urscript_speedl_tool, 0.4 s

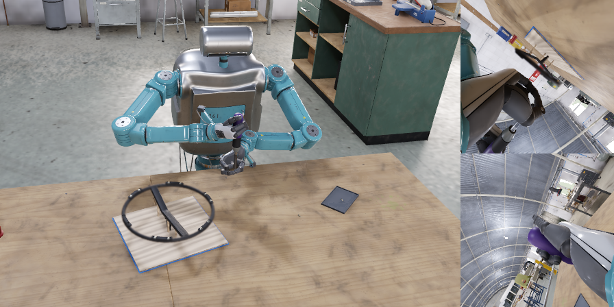R 114 748 1457, 89 -40 22, 22 -5 -97, 0, tips 67 95 78, 21 31 75, 5 28 63. L 66 958 1436, 24 -7 -97, 96 -12 24, 0, tips 18 -41 106, 20 -52 107, 6 -45 62. Base. Camera 1093, 3 52 85, 100 -5 0

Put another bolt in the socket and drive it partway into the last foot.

speedl(in_tool([0.000, 0.000, 0.000, 0.00, 0.00, 0.00]), a=5) # right
rq_move(255) # right
set_thumb([0.000, 0.000, 0.000]) # right
set_index([0.000, 0.000, 0.000]) # right
set_middle([0.000, 0.000, 0.000]) # right
speedl(in_tool([0.000, 0.000, 0.000, 0.00, 0.00, 0.00]), a=5) # left
rq_move(255) # left
set_thumb([0.000, 0.000, 0.000]) # left
set_index([0.000, 0.000, 0.000]) # left
set_middle([0.000, 0.000, 0.000]) # left
set_base([-0.058, -0.102, 0.001])
